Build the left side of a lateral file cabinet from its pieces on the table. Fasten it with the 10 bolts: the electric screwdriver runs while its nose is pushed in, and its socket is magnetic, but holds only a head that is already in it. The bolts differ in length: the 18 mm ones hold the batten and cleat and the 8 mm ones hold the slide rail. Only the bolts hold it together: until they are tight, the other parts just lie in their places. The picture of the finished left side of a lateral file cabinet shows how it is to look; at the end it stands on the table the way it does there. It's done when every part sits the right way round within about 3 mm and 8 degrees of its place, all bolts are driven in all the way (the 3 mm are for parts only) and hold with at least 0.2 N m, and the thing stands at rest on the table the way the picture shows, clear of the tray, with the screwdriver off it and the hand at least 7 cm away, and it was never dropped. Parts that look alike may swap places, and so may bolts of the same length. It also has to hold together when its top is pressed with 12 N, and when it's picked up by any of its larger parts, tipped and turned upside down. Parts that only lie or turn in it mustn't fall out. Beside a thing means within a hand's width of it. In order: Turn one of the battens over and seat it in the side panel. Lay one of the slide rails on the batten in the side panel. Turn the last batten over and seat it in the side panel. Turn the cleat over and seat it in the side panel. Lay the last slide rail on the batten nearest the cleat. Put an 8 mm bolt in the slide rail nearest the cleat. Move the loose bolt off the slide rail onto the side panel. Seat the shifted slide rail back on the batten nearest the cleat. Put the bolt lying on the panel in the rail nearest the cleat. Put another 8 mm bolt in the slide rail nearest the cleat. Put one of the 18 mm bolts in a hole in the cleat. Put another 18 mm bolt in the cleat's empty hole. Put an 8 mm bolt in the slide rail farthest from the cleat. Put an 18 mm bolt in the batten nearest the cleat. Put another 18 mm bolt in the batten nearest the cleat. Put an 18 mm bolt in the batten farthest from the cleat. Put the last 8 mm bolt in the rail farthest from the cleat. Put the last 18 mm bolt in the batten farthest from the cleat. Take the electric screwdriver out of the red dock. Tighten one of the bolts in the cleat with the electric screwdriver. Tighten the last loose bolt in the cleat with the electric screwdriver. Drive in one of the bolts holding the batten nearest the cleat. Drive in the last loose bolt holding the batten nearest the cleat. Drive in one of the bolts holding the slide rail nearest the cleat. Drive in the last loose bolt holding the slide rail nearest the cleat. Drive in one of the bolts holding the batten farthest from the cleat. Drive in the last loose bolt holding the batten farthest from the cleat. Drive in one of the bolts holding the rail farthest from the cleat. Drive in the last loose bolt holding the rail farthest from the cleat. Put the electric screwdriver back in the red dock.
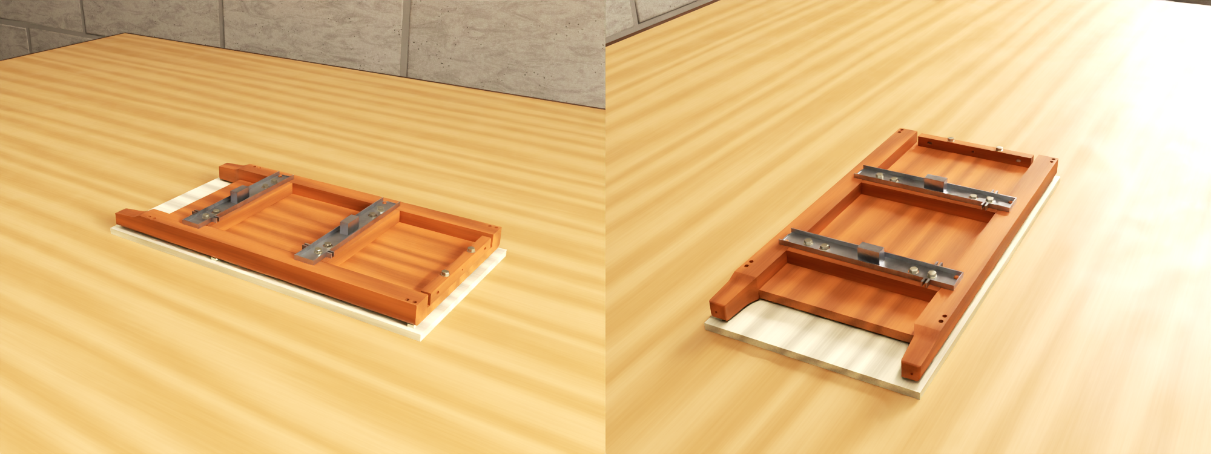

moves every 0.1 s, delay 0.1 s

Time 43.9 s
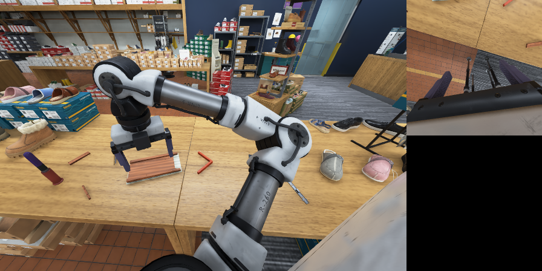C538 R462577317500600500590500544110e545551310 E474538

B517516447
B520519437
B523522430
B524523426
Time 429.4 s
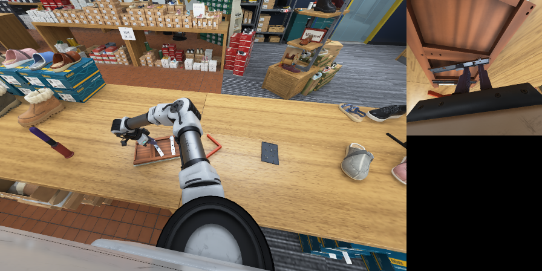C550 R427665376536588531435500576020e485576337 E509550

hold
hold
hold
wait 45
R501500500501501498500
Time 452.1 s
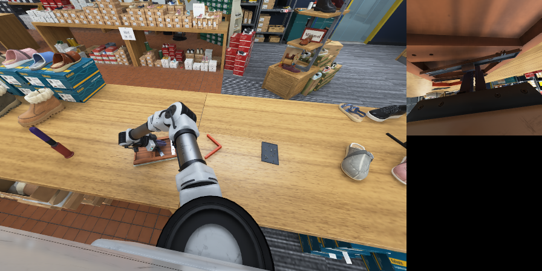C550 R442671377558571540442501582006e481580336 E509550

hold
hold
hold
hold
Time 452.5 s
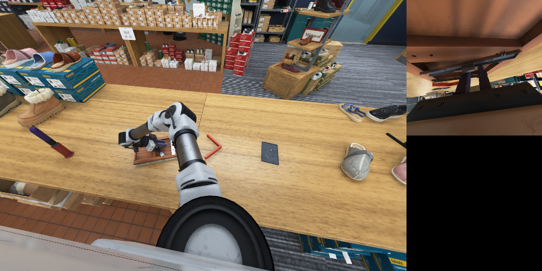C550 R442671377558571540442501582012e481580336 E509550

R500500500
hold
hold
hold
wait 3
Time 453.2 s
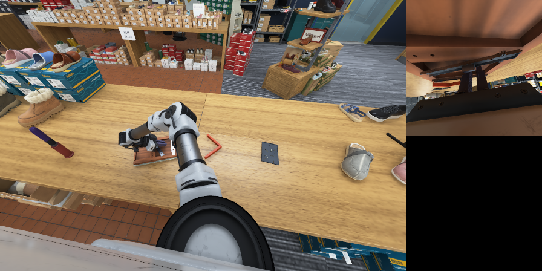C550 R442671377558571540442501582011e481580336 E509550

hold
hold
R500498500
R499494500
R499489500498498500500
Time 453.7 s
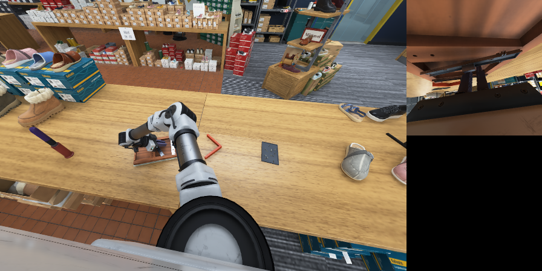C550 R442671377558571540442501582011e481580336 E509550

R498486499496496500500
R498487498491492500500
R496489497486487500513
R495493496482483501500
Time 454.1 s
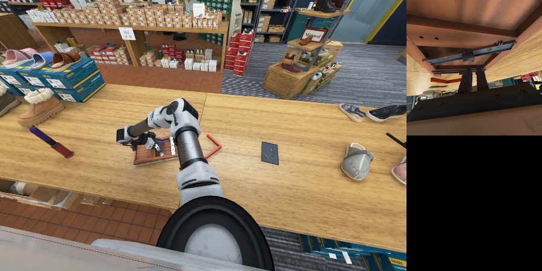C550 R441666377556572540439504579011e483576337 E509550

R494495495479480501500
R495497495479477502500
R494497495480476503500
R494497495481475503500
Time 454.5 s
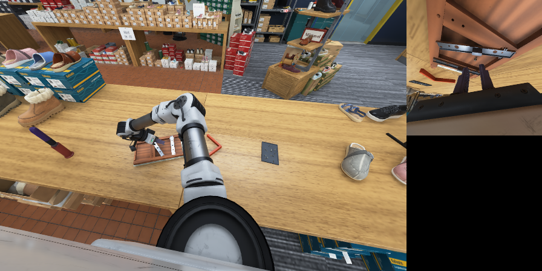C550 R438663375545584531419523554024e490572338 E509550

R494497495482475504500
R494497495482474505500
R495497495483474505500
R494497495485473506500
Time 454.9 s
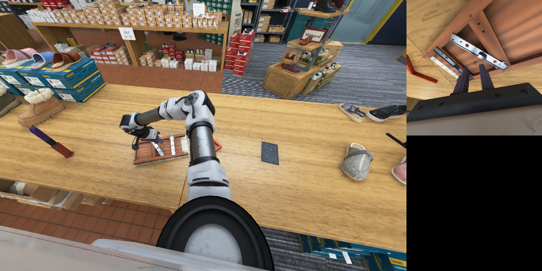C550 R436662373530593522405528515024e498570339 E509550

R494497495486473507500
R494497495487472508500
R494497495488472508500
R494497495490474508500
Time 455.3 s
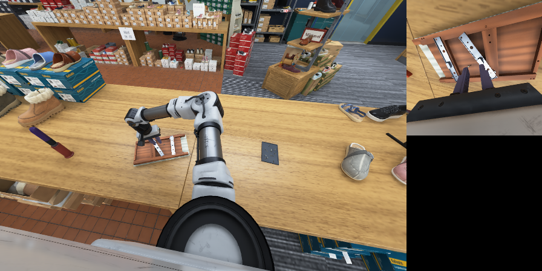C550 R434661371515598511405518473024e506572339 E509550

R495497496492477508500
R497498497495483507500
R498499498497489505500
R499500499498495502500
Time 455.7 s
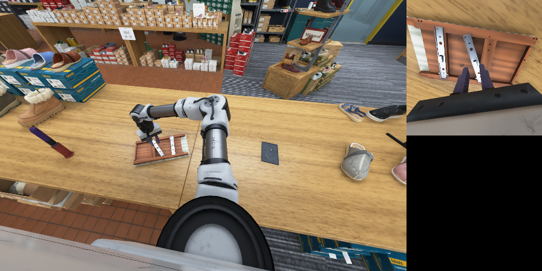C550 R432660369502600502418503442024e512574339 E509550

hold
hold
hold
hold
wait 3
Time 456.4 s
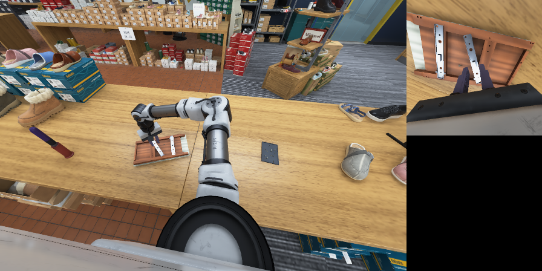C550 R431660369501600500421501439024e512575338 E509550

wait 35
R500500500500500500509
R500500500502500502500
R500501501505500505500
R500502502510500510500
R500503502514500514500
R500504501517501516500
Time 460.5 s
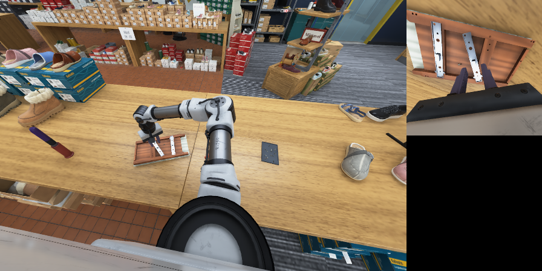C550 R431660369494600508421500439033e517575338 E509550

R500505501517501517500
R499507501513500514500
R498507500509500510500
R499507500505500505500
